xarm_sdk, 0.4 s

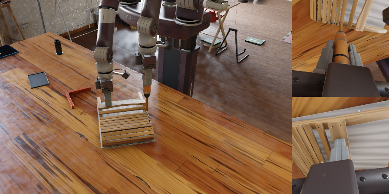R 476 83 93, 9 12 -99, -60 -79 -15, 0. L 389 234 239, 1 0 -100, -59 -80 0, 30. Base. Camera 1099 860 825, -61 -54 -58, -67 75 0
right.set_servo_cartesian([476.0, 82.7, 92.6, -171.5, 0.0, -37.1])
right.set_gripper_position(0)
left.set_servo_cartesian([389.0, 234.4, 238.7, -179.8, -0.4, -36.5])
left.set_gripper_position(272)
base.move(0.0, 0.0, 0.0)

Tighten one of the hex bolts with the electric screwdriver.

right.set_servo_cartesian([475.4, 82.2, 89.5, -171.5, 0.0, -37.1])
right.set_gripper_position(4)
left.set_servo_cartesian([389.3, 234.4, 239.4, -179.8, -0.4, -36.5])
left.set_gripper_position(180)
base.move(-0.1, 0.2, 0.0)
